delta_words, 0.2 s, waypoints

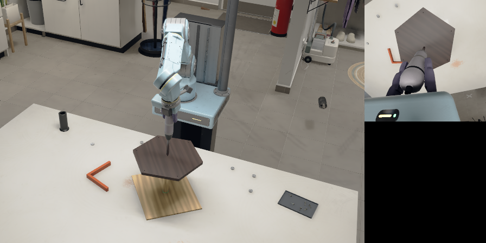R 19 884 1339, 15 96 25, 86 0 -51, 34. Base. Camera 1266, 3 56 83, 100 -6 0

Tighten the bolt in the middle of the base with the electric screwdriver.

R left 1 down 4 near 3 tipaway 0 close 34
